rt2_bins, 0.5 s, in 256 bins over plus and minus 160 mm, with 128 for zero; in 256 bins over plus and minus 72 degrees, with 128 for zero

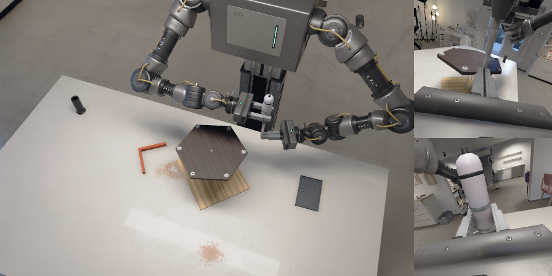R 338 142 384, -9 100 0, 100 9 1, 34. L 336 137 240, 43 -90 0, -90 -43 1, 2. Base. Camera 1138 277 1402, -50 -24 -83, -40 92 -3

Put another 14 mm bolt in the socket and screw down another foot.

0 128 128 128 128 128 128 255 128 128 128 128 128 128 118 128 128 128
